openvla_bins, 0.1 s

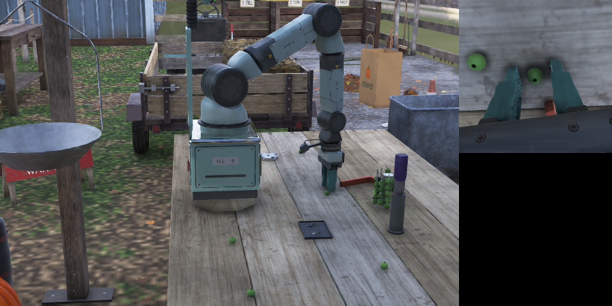R 334 107 2027, 1 96 29, -21 -28 94, 36. Camera 694, 0 -96 -28

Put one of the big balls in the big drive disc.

128 128 128 128 128 128 1
